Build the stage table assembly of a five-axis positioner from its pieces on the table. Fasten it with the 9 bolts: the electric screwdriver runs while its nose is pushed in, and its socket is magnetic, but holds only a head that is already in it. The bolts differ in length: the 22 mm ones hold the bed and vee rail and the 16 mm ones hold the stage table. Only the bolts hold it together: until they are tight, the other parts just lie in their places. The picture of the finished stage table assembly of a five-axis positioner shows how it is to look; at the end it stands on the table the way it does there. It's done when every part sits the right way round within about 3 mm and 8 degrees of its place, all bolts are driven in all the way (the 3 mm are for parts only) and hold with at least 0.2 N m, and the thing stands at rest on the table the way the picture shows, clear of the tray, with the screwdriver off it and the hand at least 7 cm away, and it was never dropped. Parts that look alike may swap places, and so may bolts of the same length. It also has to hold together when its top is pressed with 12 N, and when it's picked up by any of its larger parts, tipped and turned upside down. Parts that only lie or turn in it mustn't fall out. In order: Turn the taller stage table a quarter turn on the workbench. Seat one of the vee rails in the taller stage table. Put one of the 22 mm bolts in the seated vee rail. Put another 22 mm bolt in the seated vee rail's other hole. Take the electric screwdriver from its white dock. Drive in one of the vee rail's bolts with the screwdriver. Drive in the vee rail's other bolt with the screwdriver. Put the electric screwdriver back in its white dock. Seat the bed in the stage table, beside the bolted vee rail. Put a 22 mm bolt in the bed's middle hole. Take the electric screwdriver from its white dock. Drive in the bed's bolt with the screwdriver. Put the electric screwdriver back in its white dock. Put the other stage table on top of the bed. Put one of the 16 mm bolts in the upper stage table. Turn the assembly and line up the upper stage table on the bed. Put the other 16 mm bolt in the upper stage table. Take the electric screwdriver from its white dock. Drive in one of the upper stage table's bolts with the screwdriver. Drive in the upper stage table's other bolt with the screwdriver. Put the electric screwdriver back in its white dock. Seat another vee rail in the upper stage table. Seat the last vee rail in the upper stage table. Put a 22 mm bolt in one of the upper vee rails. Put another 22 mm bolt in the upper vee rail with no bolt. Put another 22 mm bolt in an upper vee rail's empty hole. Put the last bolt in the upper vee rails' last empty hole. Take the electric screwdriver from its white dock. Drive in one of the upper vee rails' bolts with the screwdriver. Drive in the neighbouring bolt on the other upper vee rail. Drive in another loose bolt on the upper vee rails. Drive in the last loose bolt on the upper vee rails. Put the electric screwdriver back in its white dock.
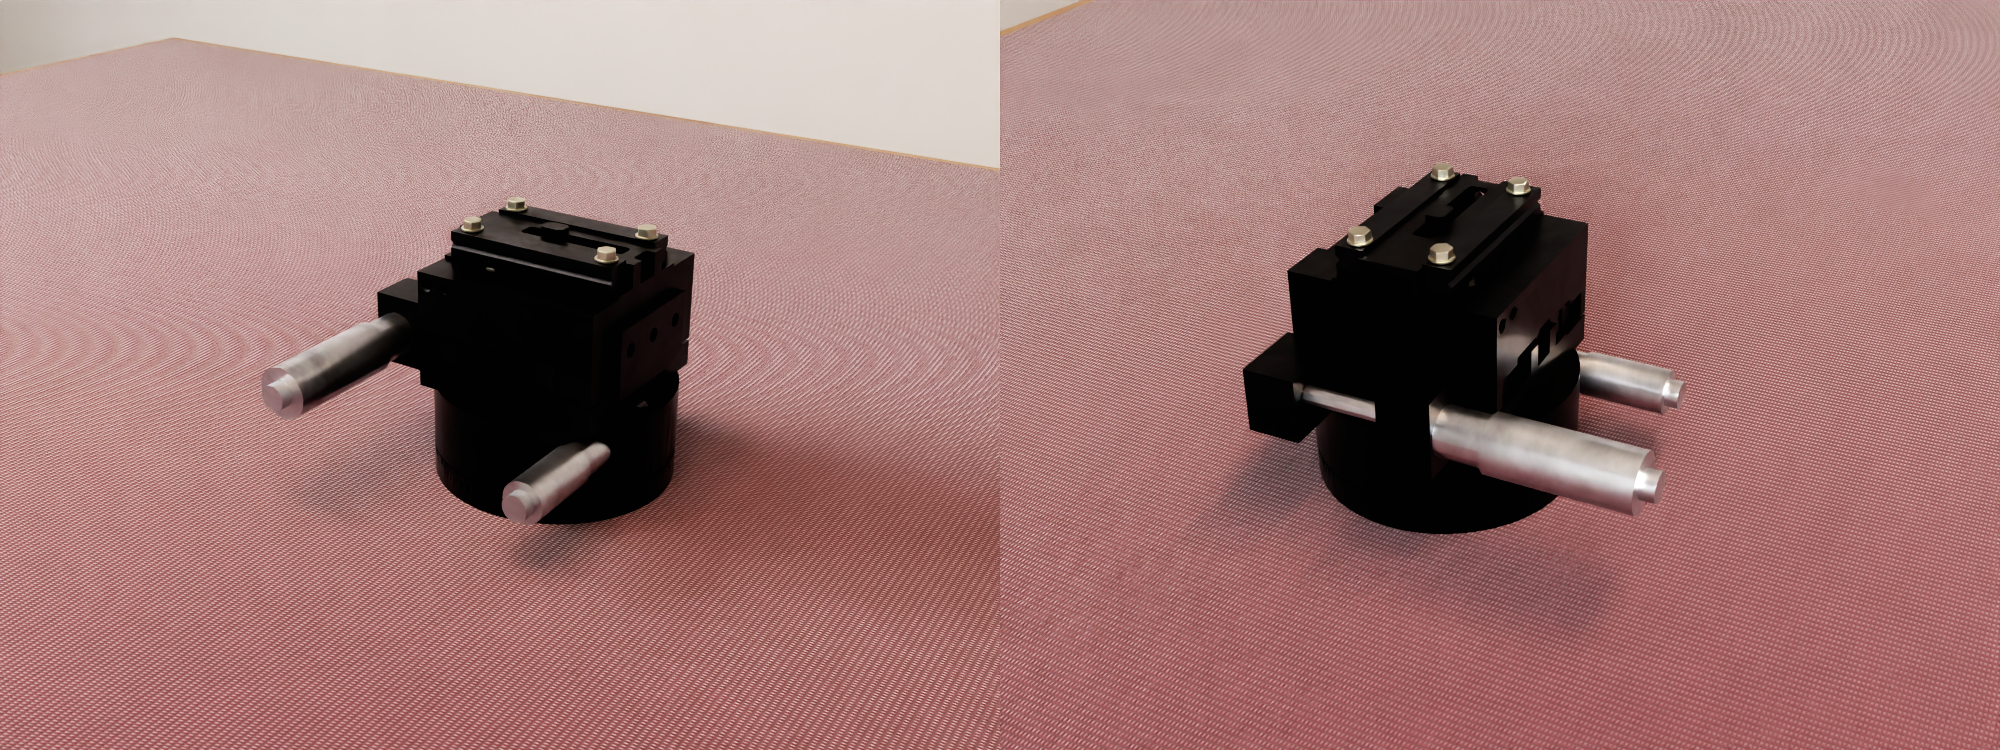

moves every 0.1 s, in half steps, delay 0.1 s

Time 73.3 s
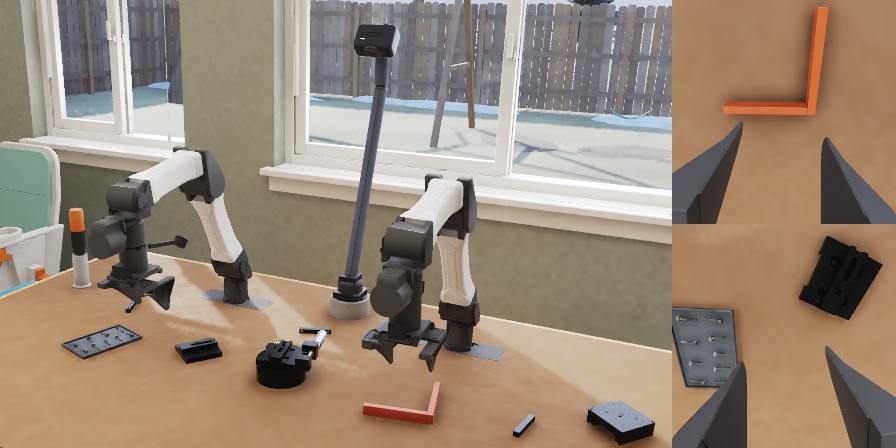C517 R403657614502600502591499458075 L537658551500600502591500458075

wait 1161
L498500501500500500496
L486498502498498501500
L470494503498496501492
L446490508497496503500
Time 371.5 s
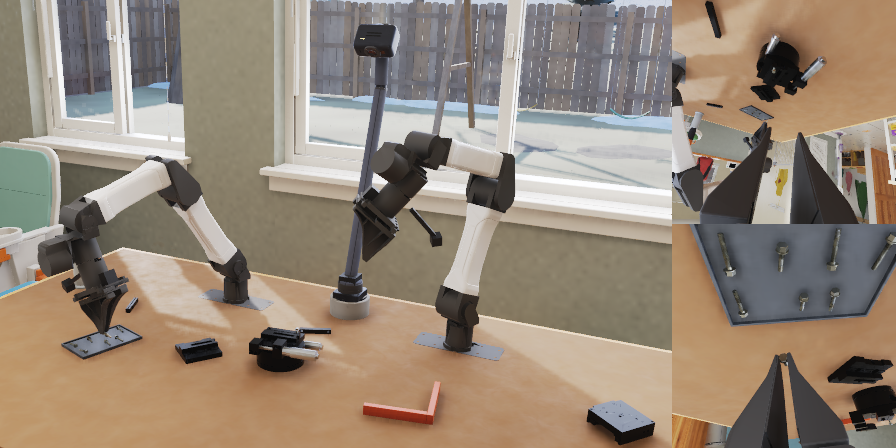C517 R379671609535592482547499588008 L516620597433574506494503400024

R575470471516466526500
R575466473515466529500
R575462471511466530500
R573460473509466531500
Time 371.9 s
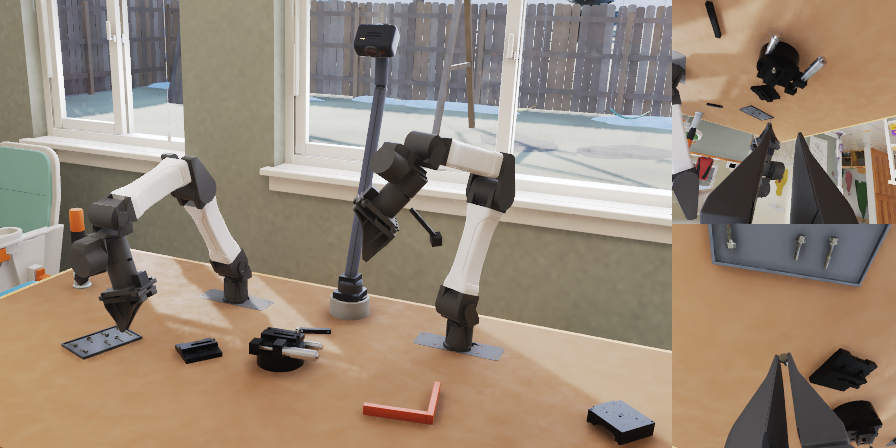C517 R391666604522598497529496596008 L516620597433574506494503400024

R575460477507466531500
R576456481506466532500
R576454483504468532500
R577454485502468533500
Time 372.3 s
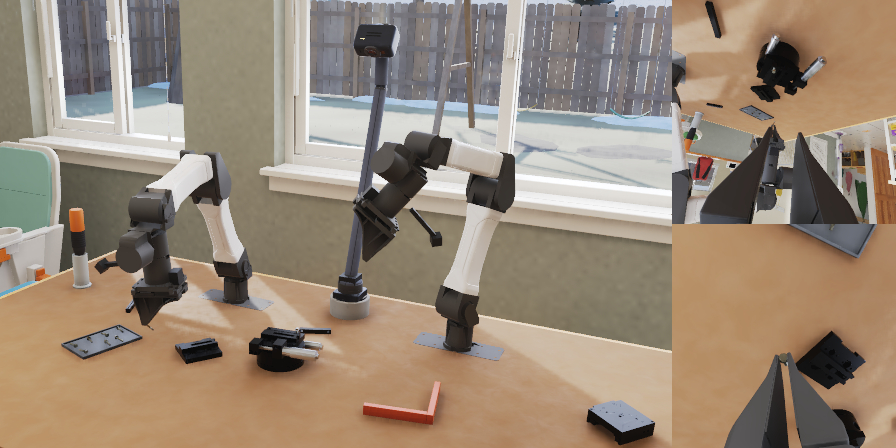C517 R404660600503600504510496599008 L516620597433574506494503400024

R578458489502466533500
R579466491500466534500
R580476494500466534500
R579488499498466534500
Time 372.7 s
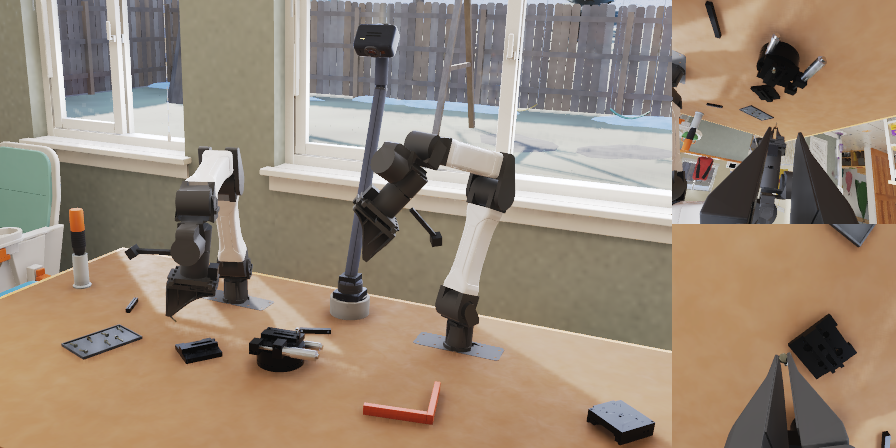C517 R417654597483598503491495599008 L516620597433574506494503400024

R580496501497466532500
R579500505495466533500
R580502507493466531500
R578504510491466532500
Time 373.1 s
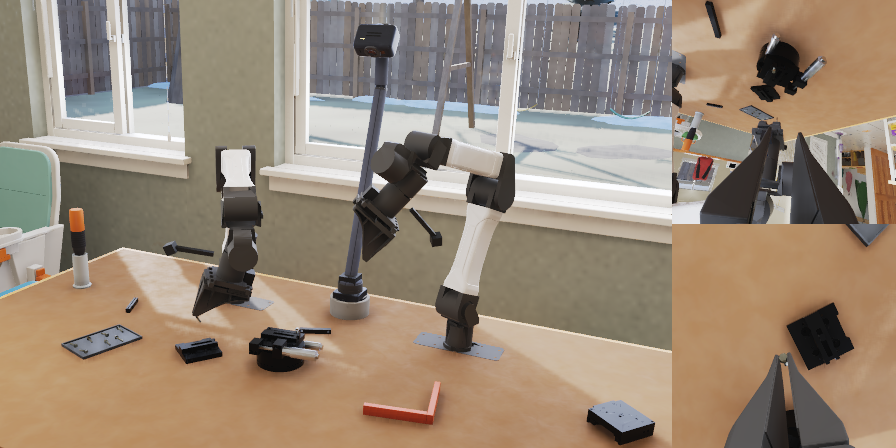C517 R431653597464593497472493596008 L516620597433574506494503400024

R579502512488466531500
R576500515486466529500
R575498519485466527500
R575496521483466528500
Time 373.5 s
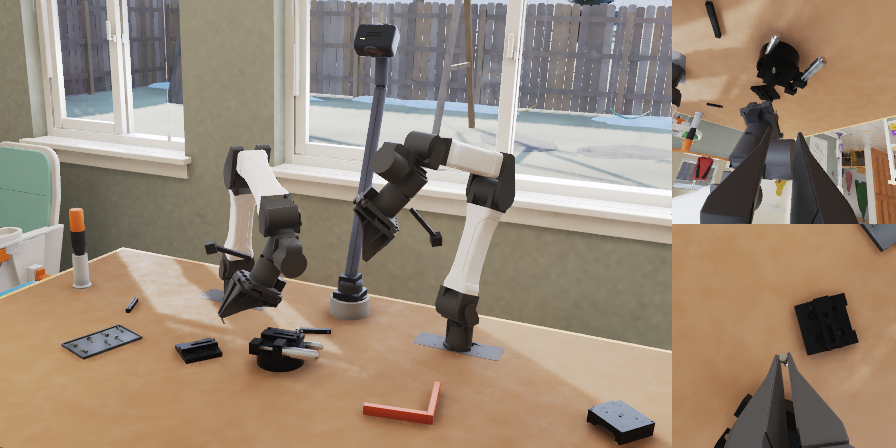C517 R445654599450585482454492589008 L516620597433574506494503400024

R574496523481466527500
R573494528480466525500
R572494530480466523500
R569494533477466522500
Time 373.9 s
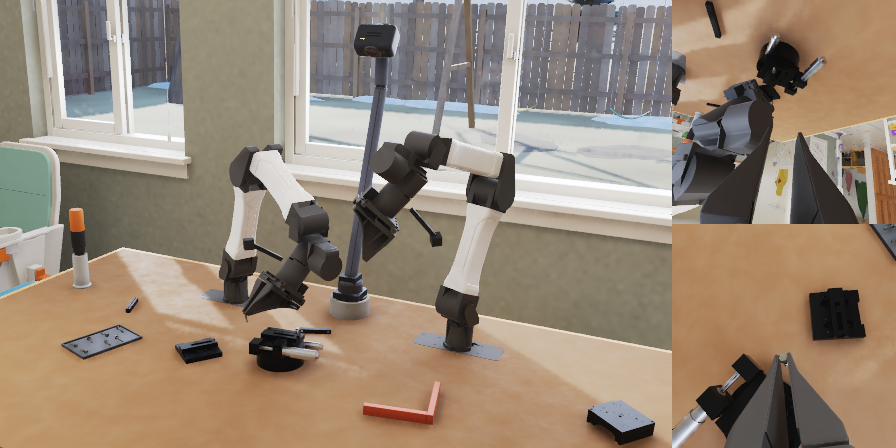C517 R457654603444574463438492578008 L516620597433574506494503400024

R564496537477466520500
R548506534482472516500
R530520522488482510500
R514528512
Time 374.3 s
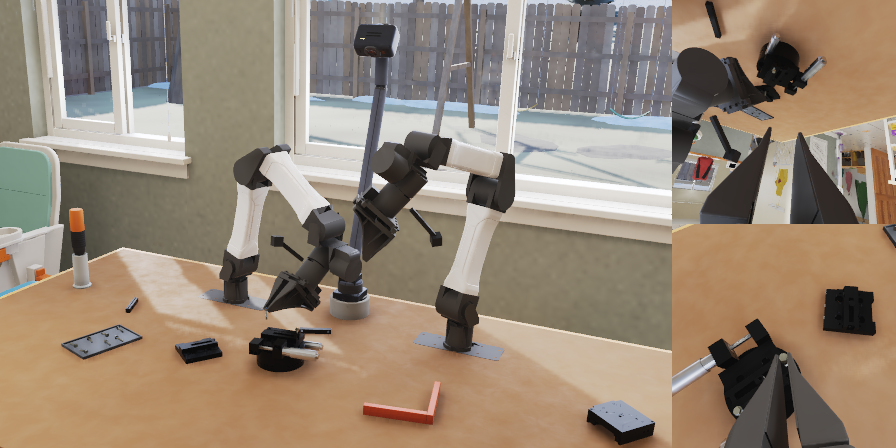C517 R467655608444563445426492567008 L516620597433574506494503400024

R506528506
R501524502
hold
hold
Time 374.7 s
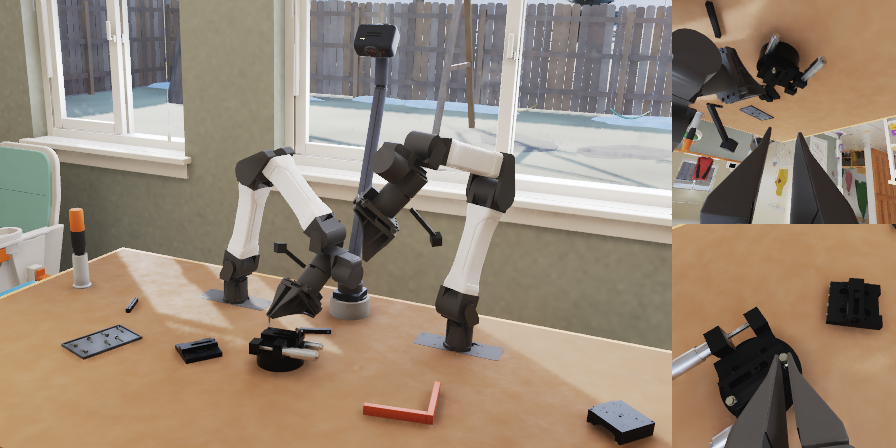C517 R468659609445562443425493566008 L516620597433574506494503400024

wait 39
R500504500
R502506501
R502508501
R502510499
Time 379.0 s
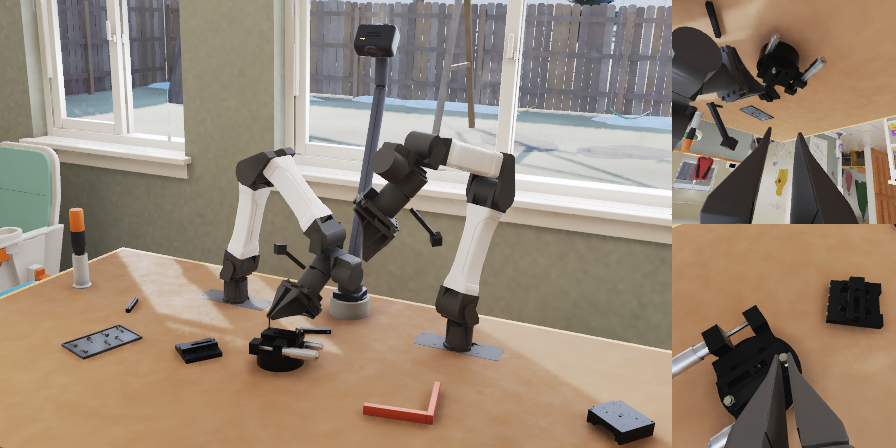C517 R469660610445562443425493565008 L516620597433574506494503400024

R502510499
R502510501
hold
R500504500
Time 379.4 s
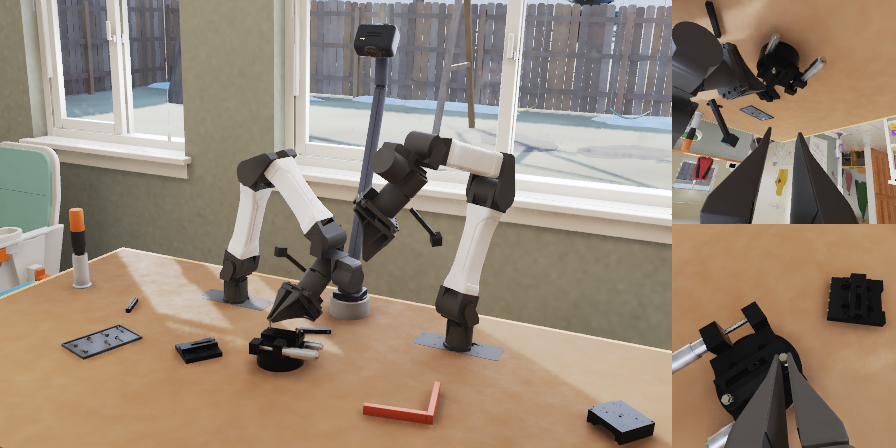C517 R469661610445562443425493565008 L516620597433574506494503400024

hold
hold
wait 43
R498506499
R495508497
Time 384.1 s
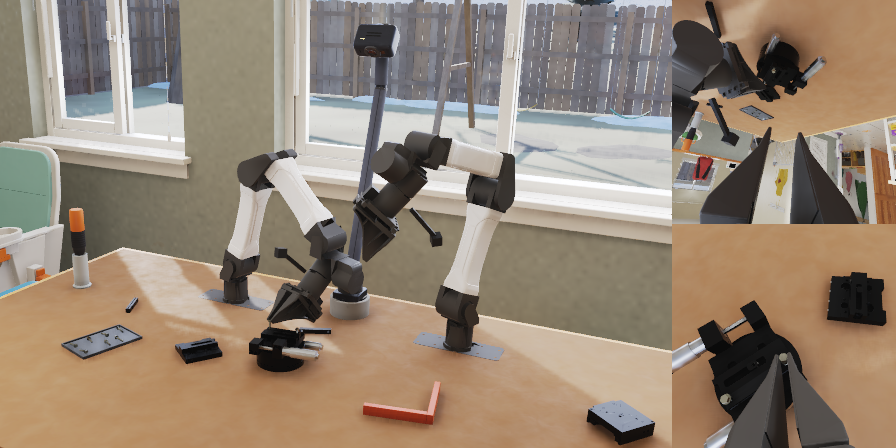C517 R469662610445562443425493566008 L516620597433574506494503400024

R498512499499500502500
R498510499
R498508499
R498504499500500500504
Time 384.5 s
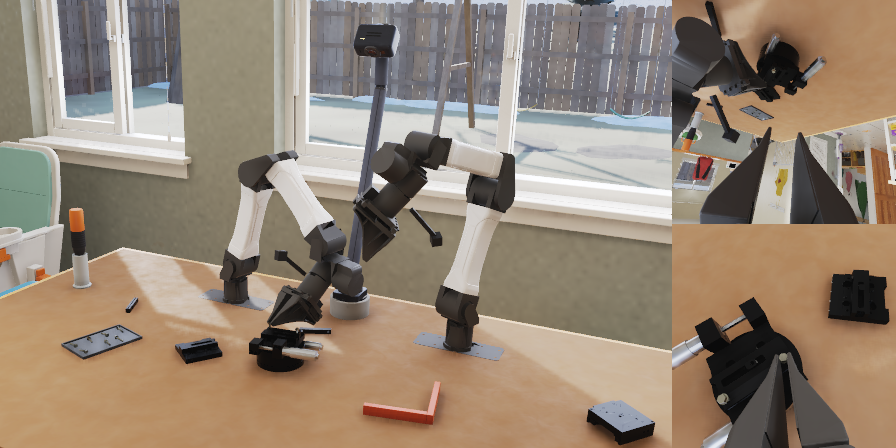C517 R468663609445561443425493566008 L516620597433574506494503400024

hold
hold
hold
hold
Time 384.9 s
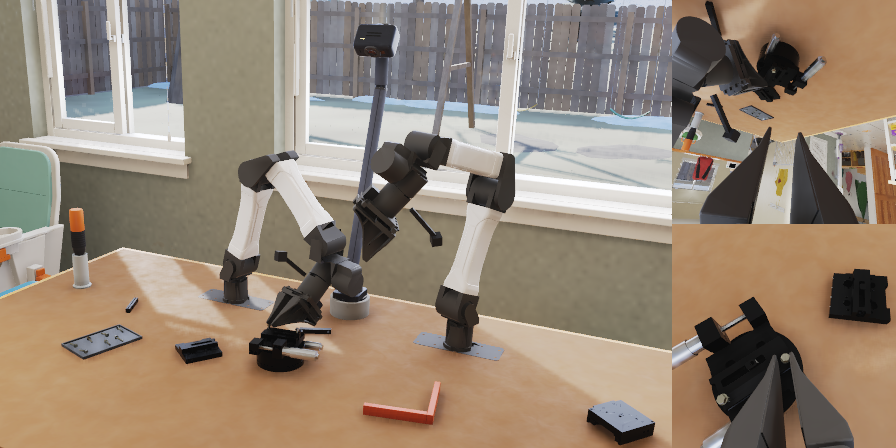C517 R468663609445561443425493565012 L516620597433574506494503400024

hold
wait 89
R501496502
R504484505
R509472508
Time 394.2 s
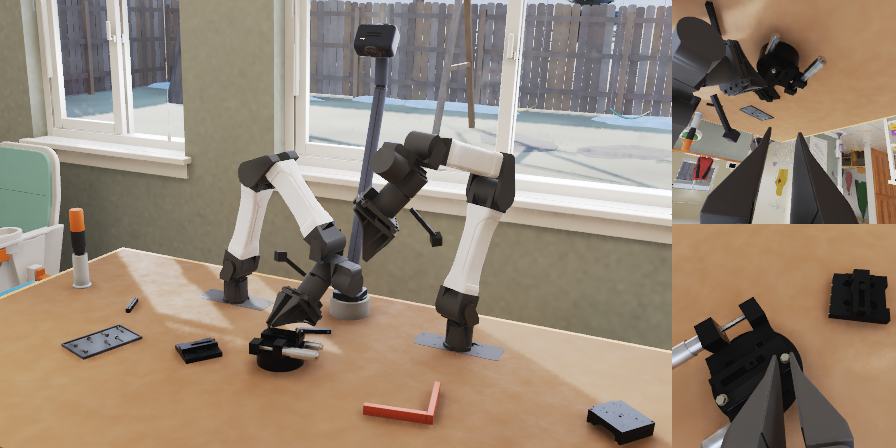C517 R469663609445561443425493565012 L516620597433574506494503400024

R516458510
R514450510496500495505
R502446512496506493500
R480450508497514489500
